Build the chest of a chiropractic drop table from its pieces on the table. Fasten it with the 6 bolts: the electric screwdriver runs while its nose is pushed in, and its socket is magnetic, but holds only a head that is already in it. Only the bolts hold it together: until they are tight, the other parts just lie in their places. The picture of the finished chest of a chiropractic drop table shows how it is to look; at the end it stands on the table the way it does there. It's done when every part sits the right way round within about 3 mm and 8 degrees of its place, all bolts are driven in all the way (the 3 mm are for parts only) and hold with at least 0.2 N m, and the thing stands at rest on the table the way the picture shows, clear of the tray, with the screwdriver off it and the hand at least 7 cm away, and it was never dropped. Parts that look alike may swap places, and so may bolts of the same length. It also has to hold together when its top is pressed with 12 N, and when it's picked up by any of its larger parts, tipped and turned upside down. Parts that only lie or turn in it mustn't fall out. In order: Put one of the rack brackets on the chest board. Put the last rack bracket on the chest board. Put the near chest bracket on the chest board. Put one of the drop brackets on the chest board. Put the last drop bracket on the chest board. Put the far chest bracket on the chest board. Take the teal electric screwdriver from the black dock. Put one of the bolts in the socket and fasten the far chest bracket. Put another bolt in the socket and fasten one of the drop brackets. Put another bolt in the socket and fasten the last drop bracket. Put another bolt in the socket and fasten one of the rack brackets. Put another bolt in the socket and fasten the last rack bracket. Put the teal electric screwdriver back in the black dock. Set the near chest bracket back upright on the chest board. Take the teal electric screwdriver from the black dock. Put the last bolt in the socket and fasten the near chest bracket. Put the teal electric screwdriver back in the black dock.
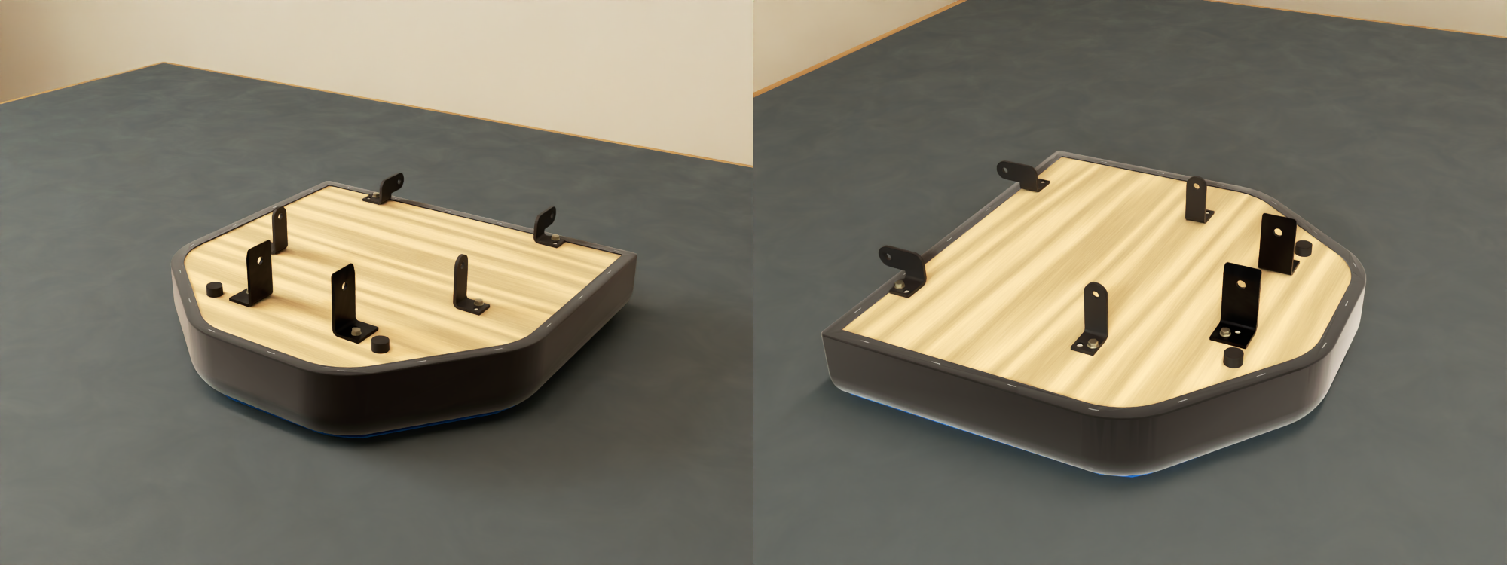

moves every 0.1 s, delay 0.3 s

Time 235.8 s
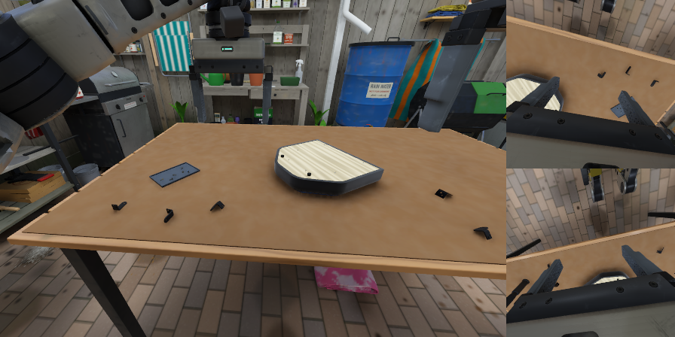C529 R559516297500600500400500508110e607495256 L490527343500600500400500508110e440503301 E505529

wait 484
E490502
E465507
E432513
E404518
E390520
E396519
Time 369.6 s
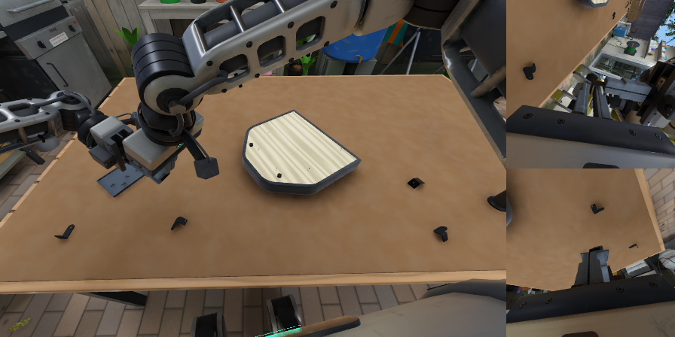C550 R456574312463591520451500413001e545503313 L453579309579542456537409480010e385537268 E489550

R500500501499501500500 L488493507
R502500505499503500500 L482491510
R505501512498505500500 L477490512501501501500
R509503522495509500500 L474491514503501501500
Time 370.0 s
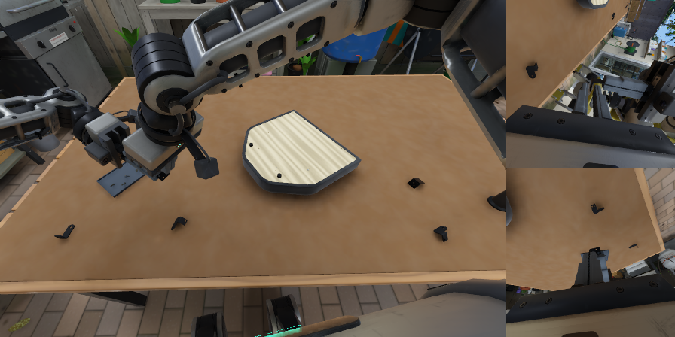C550 R456574312463591520451499413001e545503313 L450577311580542456537409480010e386536269 E489550

R513504532493514500500 L473494515505502502500
R516504540492518500500 L470500515509504504500
R519504543491521500500 L468505514513506505504
R522505543490523500500 L466511511516508507500
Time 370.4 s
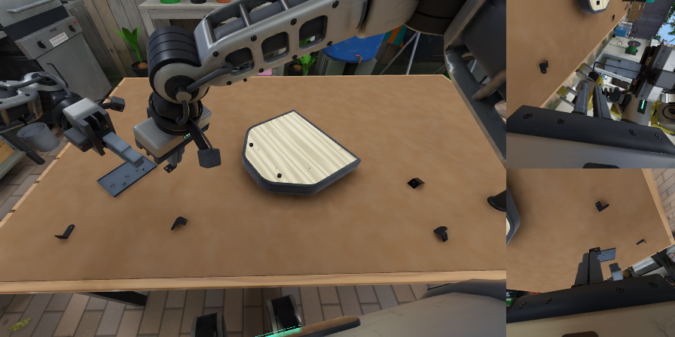C550 R460575321466592519439494421001e548506314 L439574317578545457538411475010e387534271 E489550

R524506542489525499500 L465516508519509509500
R526505542490527499500e506506501 L464520503521511510500
R528505541490528499500 L464521498521513511500e488492486
R530504539490529498500 L466520494520514511500
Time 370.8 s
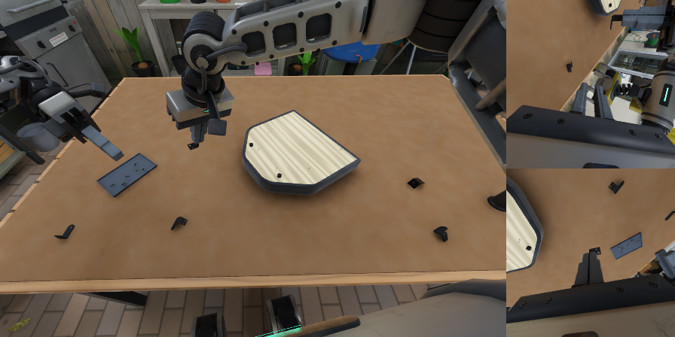C550 R469577340472595515416484448001e553511316 L424578322568562461542424451014e388533272 E489550

R531505537491530498500 L467519490519514511503
R533507536491531498500 L467519487518515512500
R535507535491533497500 L469518486517515512497
R536508533492534496500 L472518484515515512500
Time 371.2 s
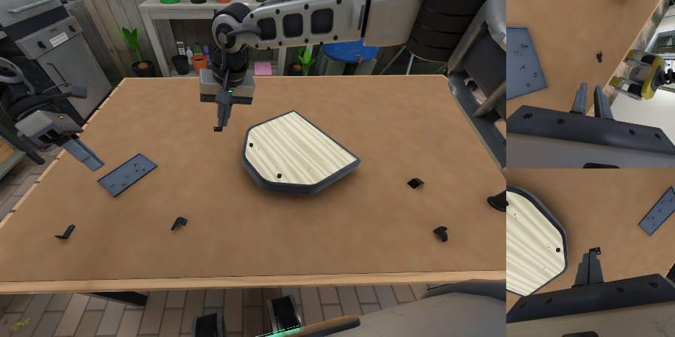C550 R482580357480597511402481491001e555514316 L409587320549582472539450423016e382530264 E489550

R536508530493534496500 L473517480514515512500
R538508525494535495500 L474515477513515512500
R539509519495534495500 L476514475511514512500
R536511512496531495500 L479513474509513512500
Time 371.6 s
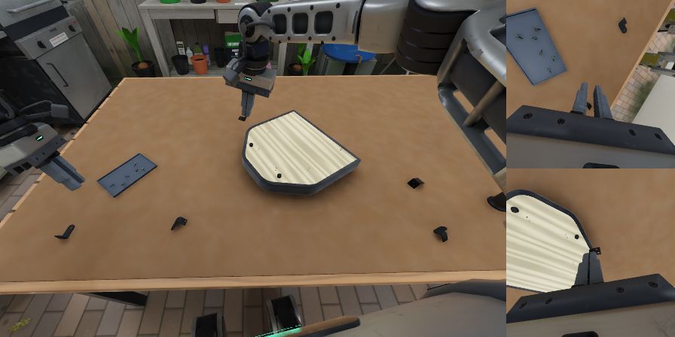C550 R498583372489599506410488543001e553518317 L396595313528595484526477406013e375529251 E489550

R531515507496526496500 L482514474507512510500
R523517504498518497500 L485515476506510508500
R514518502499510498500 L488516479505508507500
R506515501500504499500 L491515485503505505500
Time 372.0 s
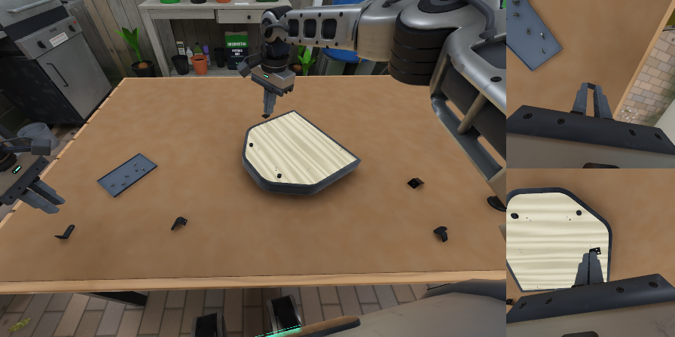C550 R513588378498600501439498579001e554522318 L386601302509599495508494401013e370530235 E489550

R501511501 L494513491501503503500
R500507500500500500500 L497510496
R500504500 L499507498500501501500
R500501500500500500500
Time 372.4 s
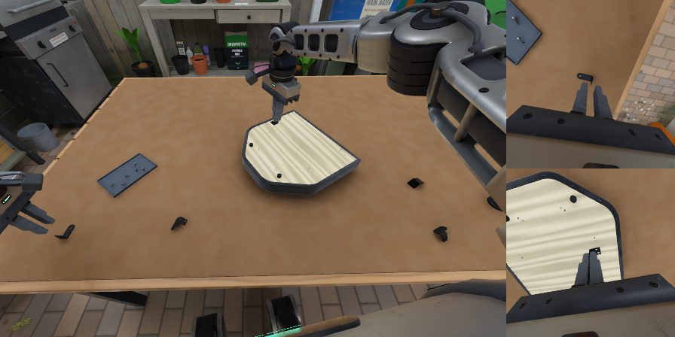C550 R517595378500600500447500585001e555525318 L382607295501600500499500400013e369531227 E489550

L500501500
hold
hold
hold
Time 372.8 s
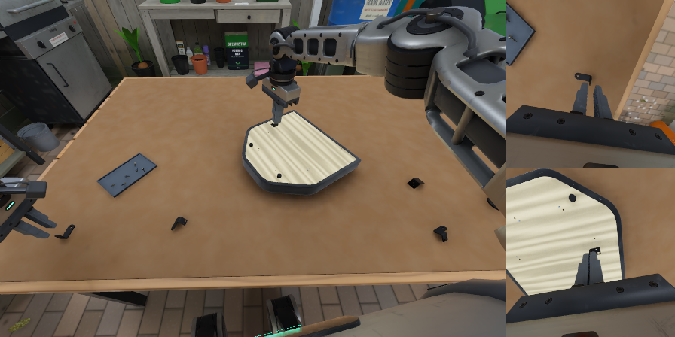C550 R517596378500600500447500585001e555526318 L382609294500600500498500400013e369531227 E489550

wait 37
R498501499
R496504498
R494507497
R493509496500500499500
R494509496
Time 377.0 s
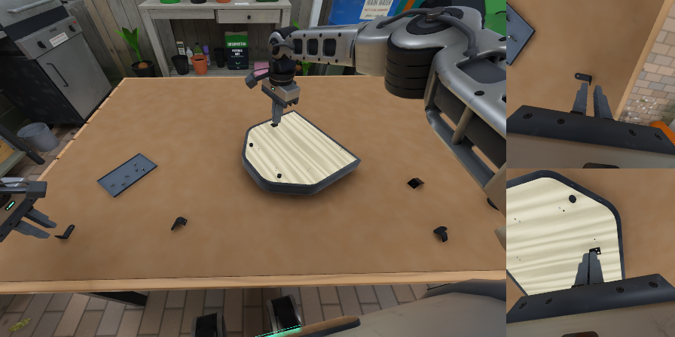C550 R517596378500600500447500585001e554526318 L382609294500600500499500400013e369531227 E489550

R497508498
R499506500
R500505500
R500504500
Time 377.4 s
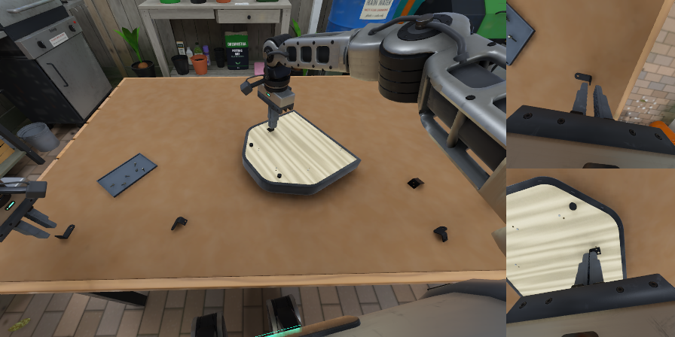C550 R514600376501600500447500585001e553528318 L382609294500600500499500400013e369531227 E489550

R501503500
R500503500
hold
hold
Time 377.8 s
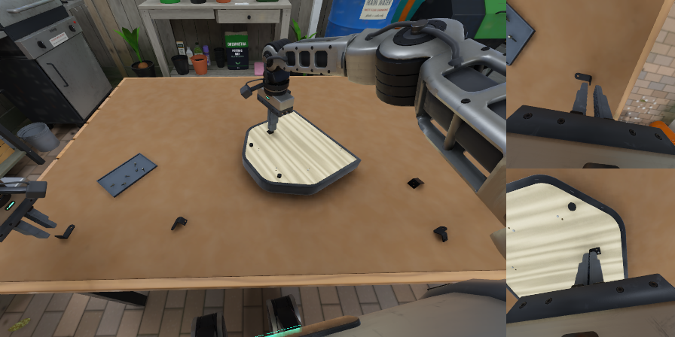C550 R514602376501600500447500585001e552528318 L382609294500600500499500400013e369531227 E489550

hold
hold
hold
hold
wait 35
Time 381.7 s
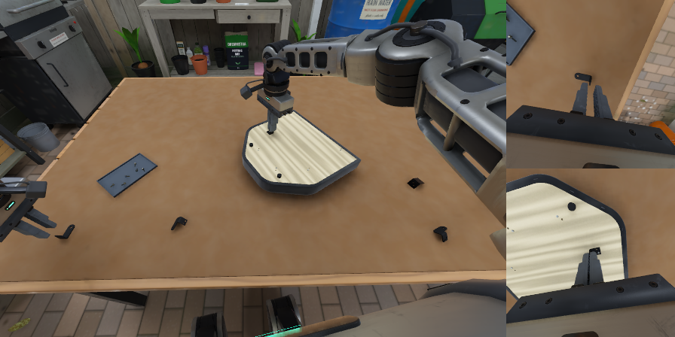C550 R514602376500600500447500585001e552529318 L382609294500600500499500400013e369531227 E489550

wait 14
R500501500500499500514
R500501500500499500511
R500501500500500500500
hold
hold
R500498500 L500503500
R500495500 L500507500
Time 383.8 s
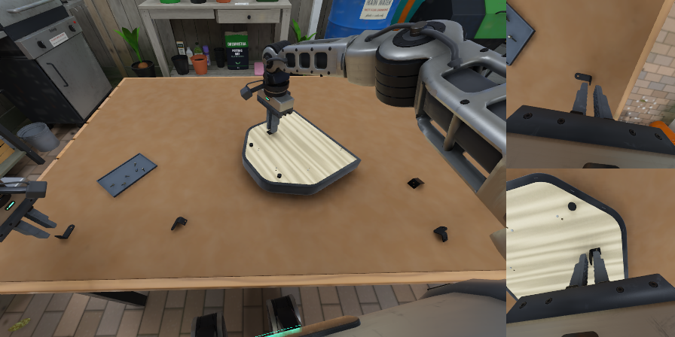C550 R514602376500600500447500585012e553529318 L382609294500600500499500400013e369531227 E489550

R500488501 L500512499
R501480501 L499516499
R500474501e502483499 L499517500
R499472499 L500516501
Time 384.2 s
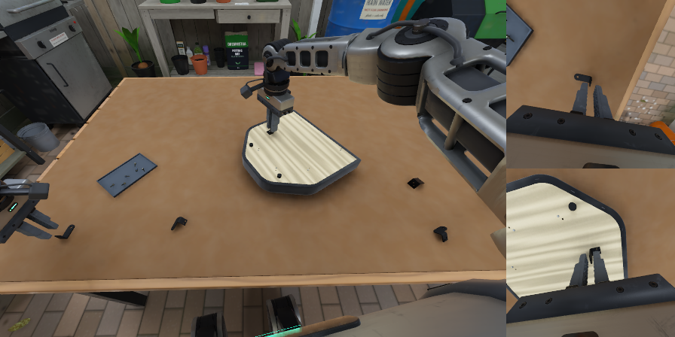C550 R514600376500600500447500585012e553527318 L382612294500600500499500400013e369532228 E489550

R499475499 L500512500
R501482499 L500508499
R500490500 L500504500
hold
